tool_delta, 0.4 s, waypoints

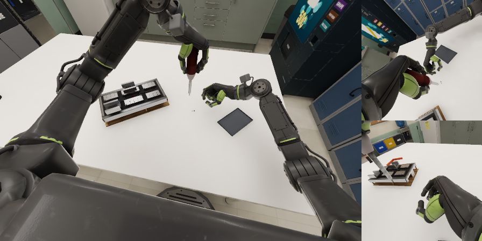R 103 460 412, -73 63 -28, -36 0 93, 3, tips 17 33 106, 18 60 108, 6 43 74, -10 40 65, -21 39 59. L 38 278 395, -4 100 2, -94 -3 -33, 27, tips 16 -22 124, 24 -63 125, 6 -64 125, -10 -43 56, -22 -42 51. Base. Head 12 56. Camera 553, 0 83 56, 100 0 0

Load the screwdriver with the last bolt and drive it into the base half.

R471531536495421500501t500500500i500501500m500500500r500500500l500500500 L443574524500501489485t500486496i499509497m499507497r500501500l501501501 B500499500 E503500
